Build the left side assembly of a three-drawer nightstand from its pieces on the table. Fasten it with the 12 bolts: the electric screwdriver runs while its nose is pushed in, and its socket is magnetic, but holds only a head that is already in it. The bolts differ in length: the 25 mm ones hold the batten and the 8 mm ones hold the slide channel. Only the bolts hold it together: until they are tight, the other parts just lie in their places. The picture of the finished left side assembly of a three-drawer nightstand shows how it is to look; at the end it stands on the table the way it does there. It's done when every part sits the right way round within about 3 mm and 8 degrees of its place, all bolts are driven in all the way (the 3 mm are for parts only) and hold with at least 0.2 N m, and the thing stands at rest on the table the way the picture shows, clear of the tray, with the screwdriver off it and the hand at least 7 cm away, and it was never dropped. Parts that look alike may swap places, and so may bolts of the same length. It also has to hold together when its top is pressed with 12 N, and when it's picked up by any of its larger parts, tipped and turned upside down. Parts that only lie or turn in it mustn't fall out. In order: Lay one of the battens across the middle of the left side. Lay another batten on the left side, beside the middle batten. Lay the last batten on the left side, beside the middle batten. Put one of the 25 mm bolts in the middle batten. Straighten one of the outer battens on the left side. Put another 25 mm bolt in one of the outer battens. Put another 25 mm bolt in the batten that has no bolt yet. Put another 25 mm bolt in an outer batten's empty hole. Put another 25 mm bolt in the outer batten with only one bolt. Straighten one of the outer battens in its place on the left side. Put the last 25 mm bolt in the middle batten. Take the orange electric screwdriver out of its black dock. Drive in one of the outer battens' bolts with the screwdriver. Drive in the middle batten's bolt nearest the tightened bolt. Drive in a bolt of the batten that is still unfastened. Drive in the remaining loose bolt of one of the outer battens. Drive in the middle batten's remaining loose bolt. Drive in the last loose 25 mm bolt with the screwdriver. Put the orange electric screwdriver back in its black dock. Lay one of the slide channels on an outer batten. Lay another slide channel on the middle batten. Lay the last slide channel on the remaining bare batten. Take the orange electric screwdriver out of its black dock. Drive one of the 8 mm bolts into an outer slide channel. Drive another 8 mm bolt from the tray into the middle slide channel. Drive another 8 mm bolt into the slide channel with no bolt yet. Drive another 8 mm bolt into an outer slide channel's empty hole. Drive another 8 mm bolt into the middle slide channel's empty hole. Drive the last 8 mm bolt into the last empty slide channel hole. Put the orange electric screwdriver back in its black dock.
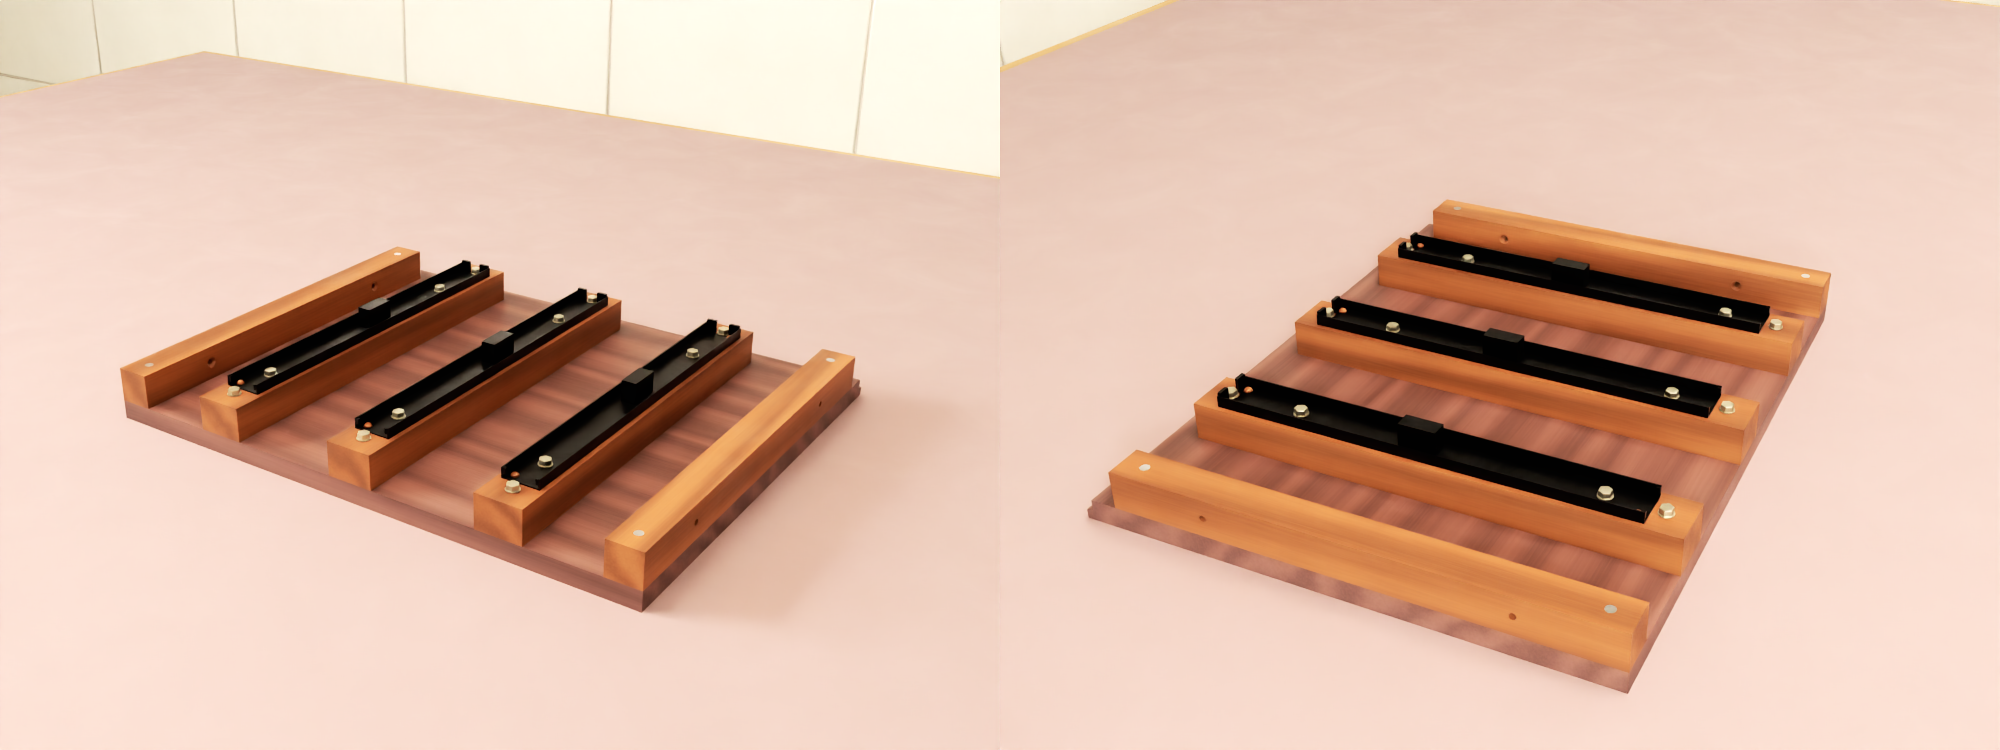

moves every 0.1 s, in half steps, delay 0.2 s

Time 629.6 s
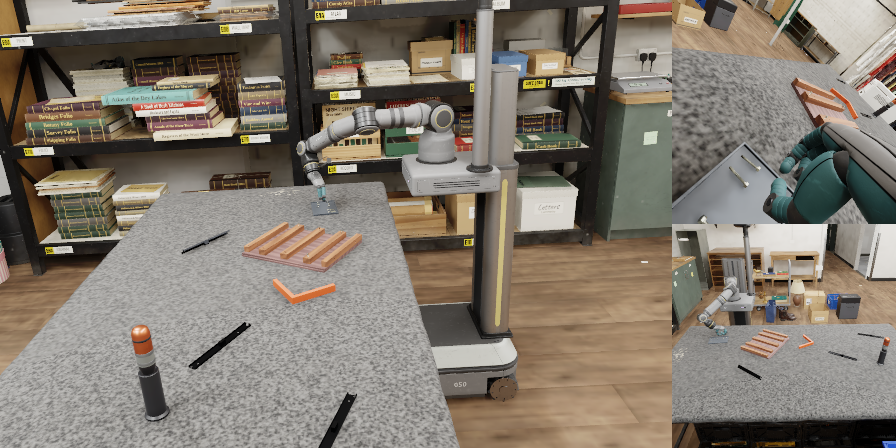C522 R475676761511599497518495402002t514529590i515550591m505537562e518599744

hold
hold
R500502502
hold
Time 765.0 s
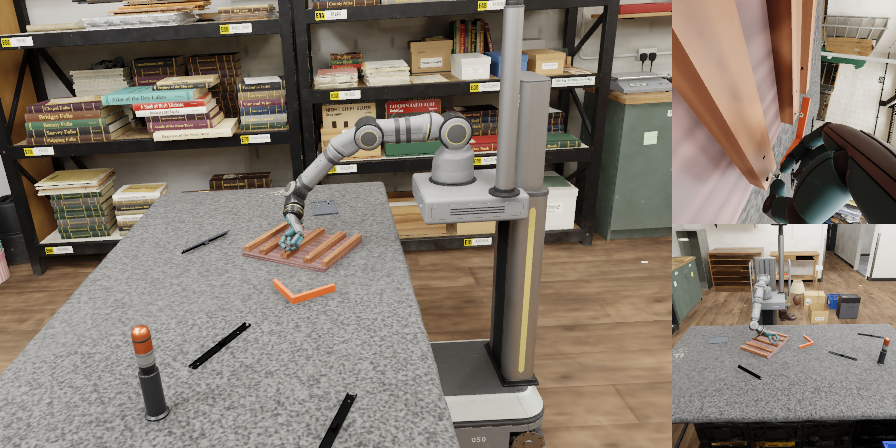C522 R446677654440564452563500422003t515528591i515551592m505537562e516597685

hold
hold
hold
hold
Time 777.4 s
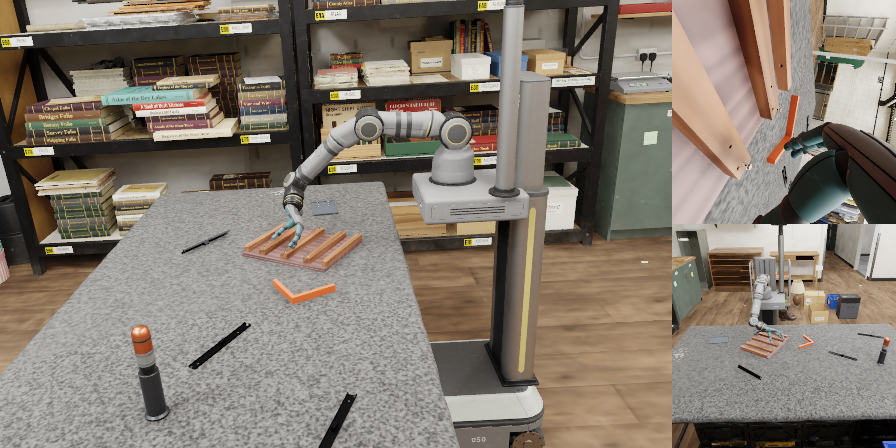C522 R447669654440564452563500422081t513490603i517589604m504590605e517589684

R500500520508532485500
R499500524510538483500
R499498524512542481500
R499498526512546479500
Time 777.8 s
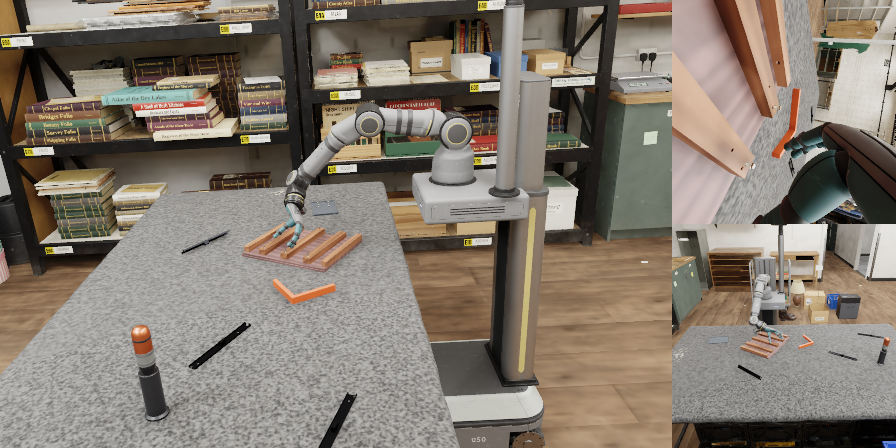C522 R446669656439568460554500416081t513490603i517589604m504590605e517585683

R497498529509546477500
R496498531507546477500
R496500531505546475500
R495500529505546475500
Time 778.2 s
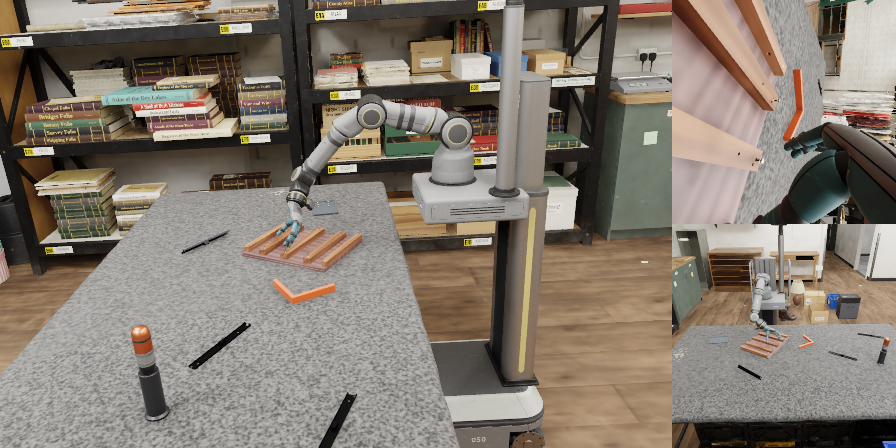C522 R446669660439577479533500406081t513490603i517589604m504590605e519579681

R495498527503546475500
R495498527501546476500
R497494525499546476500
R499494522499546476500
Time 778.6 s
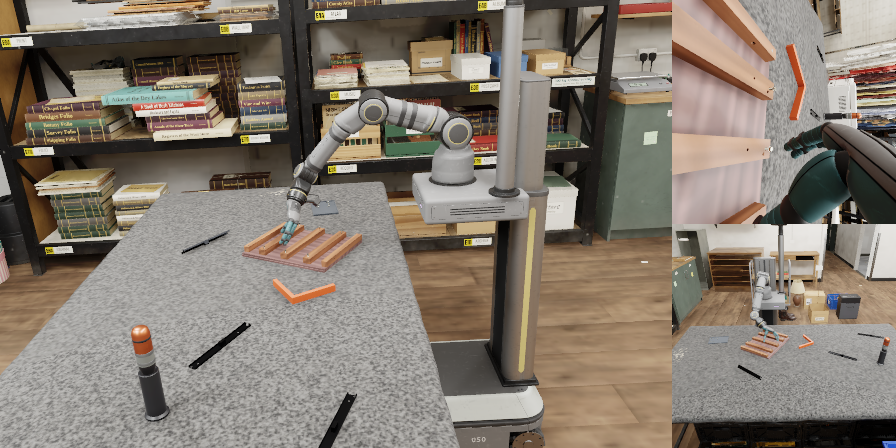C522 R446670665447585495509500400081t513490603i517589604m504590605e520575680

R502492518497546476500
R504490514495546476500
R506488513493546477500
R508488513493546477500
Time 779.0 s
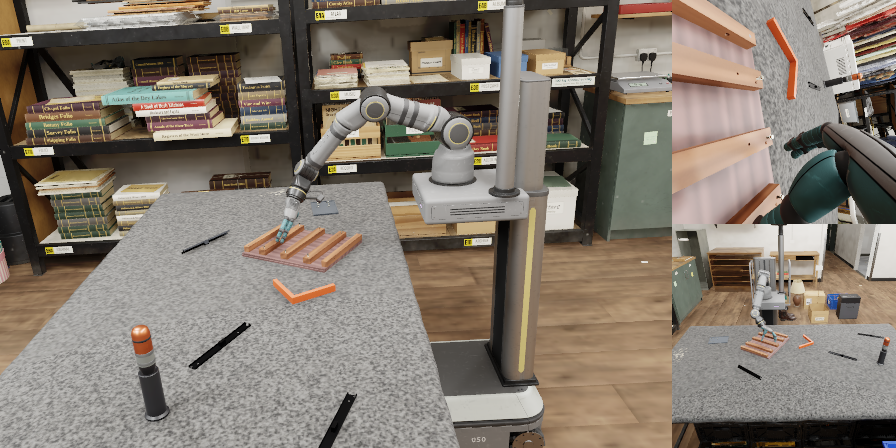C522 R445669669459591507484500401081t513490603i517589604m504590605e521573678

R508488513491546479500
R508488513490546479500
R506490513488546479500
R506490513488546479500
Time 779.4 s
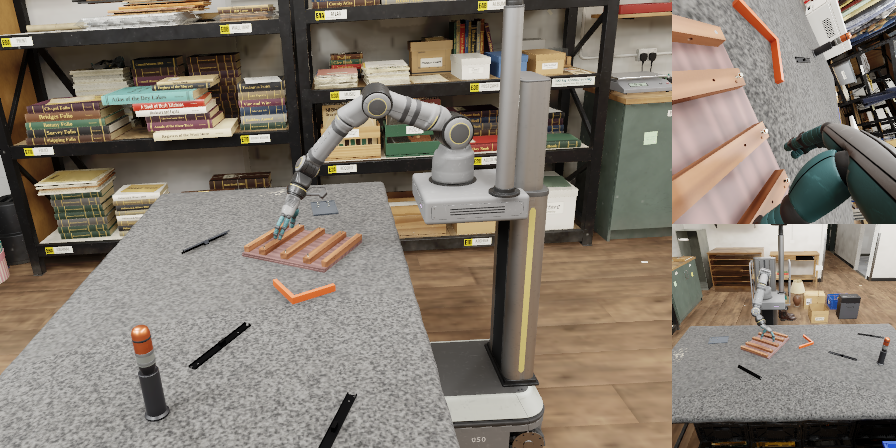C522 R447668671474596512460500409081t513490603i517589604m504590605e523570676

R506490513486546480500
R506488513486546482500
R503486512484546482500
R501482510482546484500
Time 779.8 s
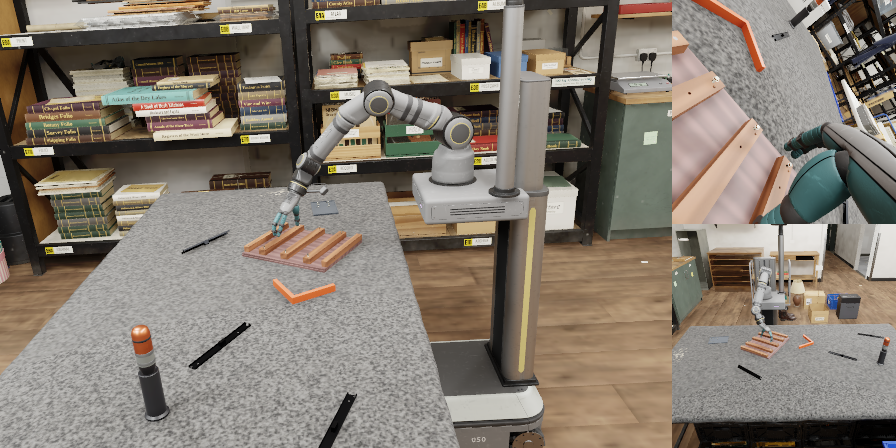C522 R448666673487599510438500422081t513490603i517589604m504590605e524568674

R497478506480546486500
R495474505480546486500
R491474505480546486500
R489472505479546488500
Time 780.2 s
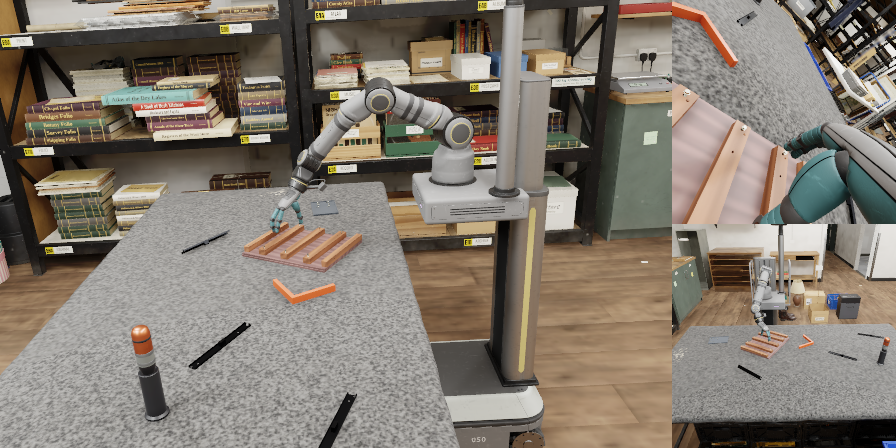C522 R449664675498600502420500440081t513490603i517589604m504590605e525566674

R488472503477546491500
R490472503477546493500
R490472501477546493500
R490472501477546495500
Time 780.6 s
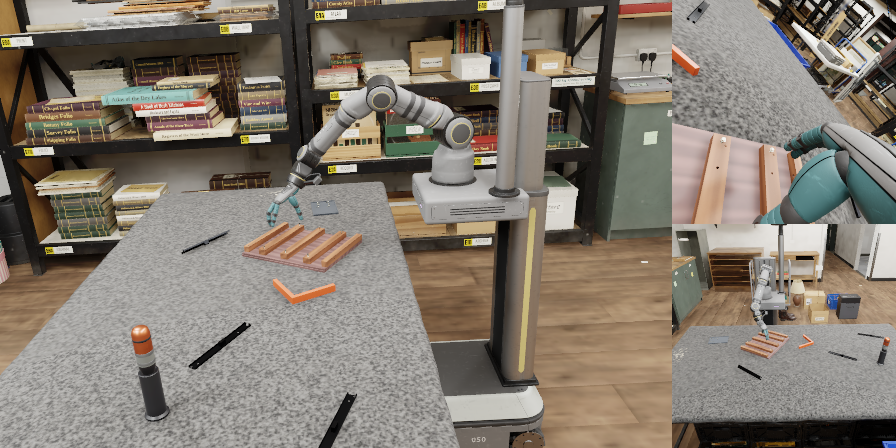C522 R447660675504599491408500461081t513490603i517589604m504590605e526565673

R490472501475544497500
R490474503475544497500t500505501i500496501m500497500
R489470505476546499500t500509501i500493501m500494500
R485468510476546501500i500493501m500494500
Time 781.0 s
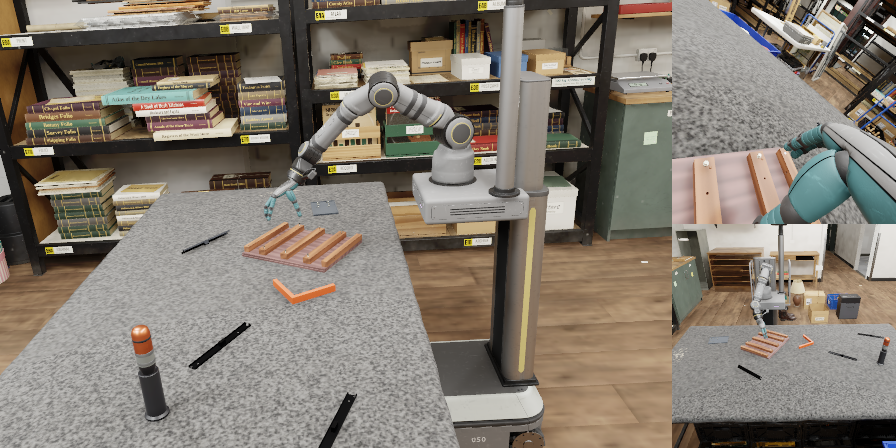C522 R446656675503597477401500485081t513490603i517589604m504590605e528562673

R480464516476546503500i500495500m500494500
R474462523476546503500t500503500i500499500m500498500
R469460530476546505500t500501501i500499500m500497501
R467460532477546507500
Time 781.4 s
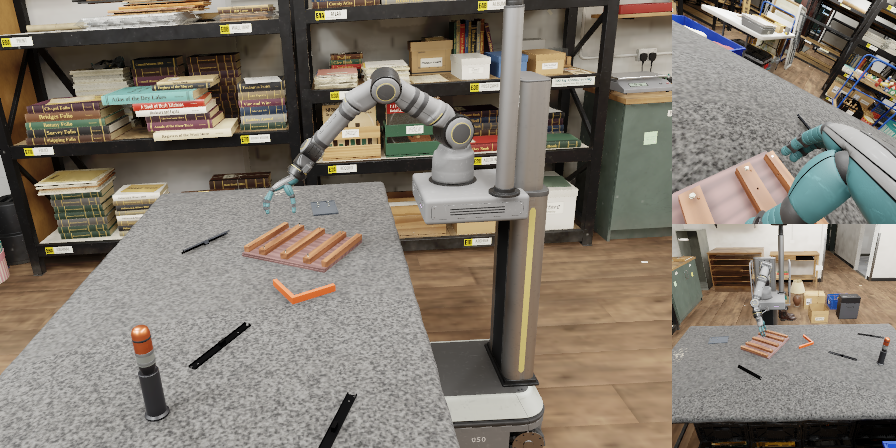C522 R444651676496593464401500510071t513498604i517581606m504583605e530559674

R465460532477546509500m500498500
R466460534477546509500
R464458534479546510500
R466456534479546512500t500500499
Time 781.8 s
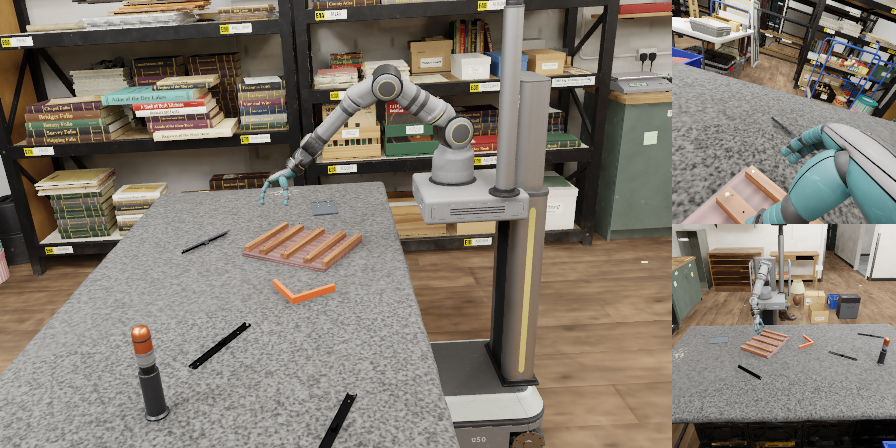C522 R439645680483588455406500535069t513499605i517580605m504580606e531557675

R465456532480546514500
R465458530480546514500
R467462530484542514500
R471466528485540514500
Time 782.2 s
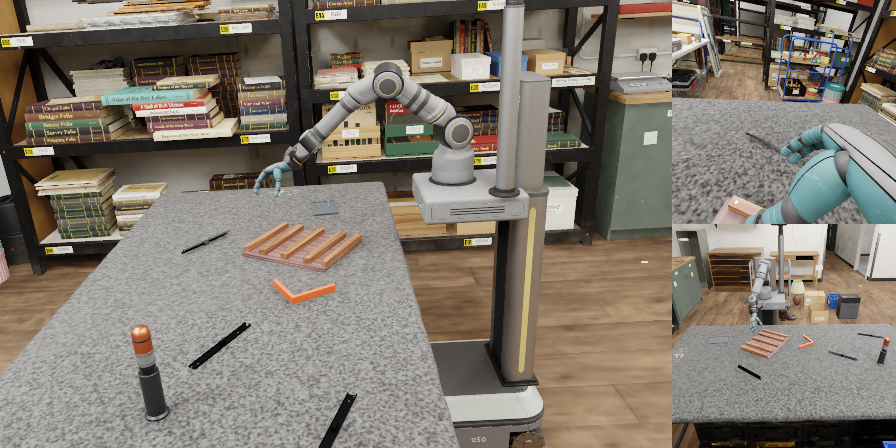C522 R433638685466581451418500557068t513499605i517580605m504580605e532556676

R478472523489532511500
R484480514491522509500
R491486509495514507500
hold
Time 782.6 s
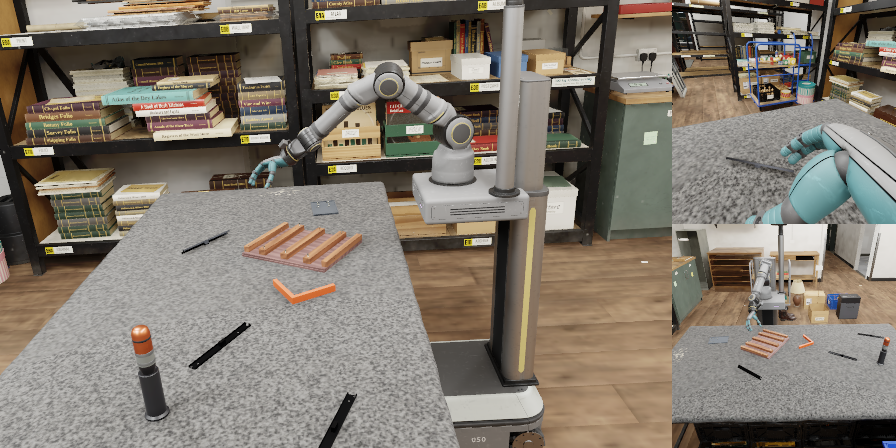C522 R428632689450573454432500574068t513499604i517580605m504580605e532556673

hold
hold
hold
hold
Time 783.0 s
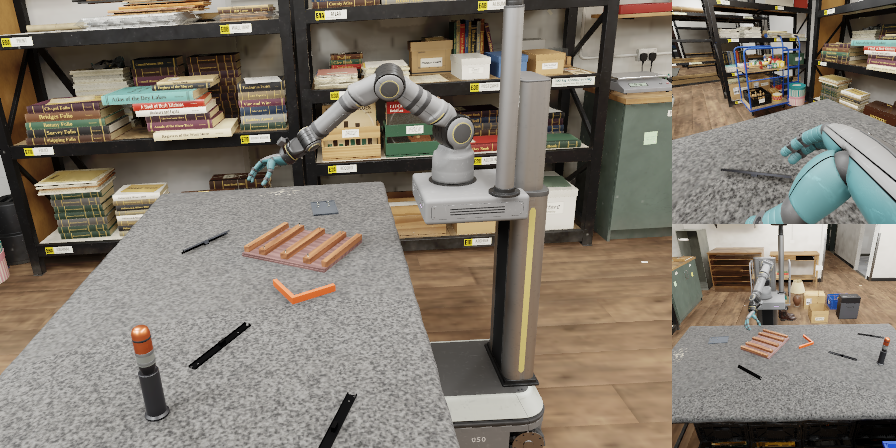C522 R426631690445571455437500578068t513499604i517580605m504580605e532557671

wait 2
B500504500
B500510500
B501516500
B501522500
